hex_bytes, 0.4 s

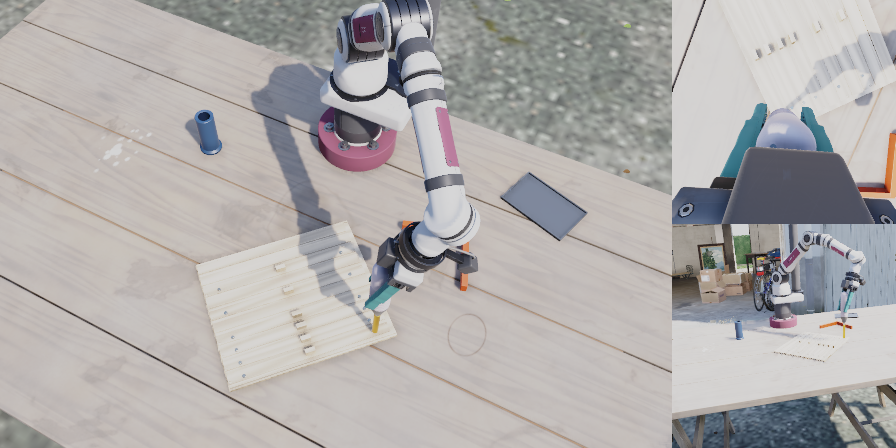R 62 925 490, -37 93 6, 17 0 99, 35. Camera 1091, 0 83 56, 100 0 0

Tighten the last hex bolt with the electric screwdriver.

7F67F582F800800800AD9
